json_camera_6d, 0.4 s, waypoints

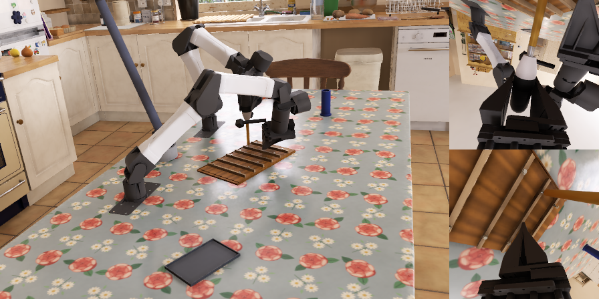R 137 -8 1567, 0 65 76, -16 -75 65, 0. L 74 -140 1559, -25 54 -80, 96 4 -27, 36. Camera 1389, -7 -92 -38
{"right": {"position": [0.137, -0.008, 1.567], "rotation": [-0.988, 0.118, -0.104, -0.157, -0.747, 0.646], "gripper": 0.000}, "left": {"position": [0.074, -0.140, 1.559], "rotation": [0.118, 0.840, 0.530, 0.961, 0.037, -0.274], "gripper": 0.036}}

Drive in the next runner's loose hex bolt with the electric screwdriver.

{"right": {"position": [0.137, -0.009, 1.567], "rotation": [-0.988, 0.117, -0.103, -0.156, -0.747, 0.646], "gripper": 0.000}, "left": {"position": [0.072, -0.140, 1.559], "rotation": [0.125, 0.841, 0.527, 0.963, 0.025, -0.268], "gripper": 0.026}}
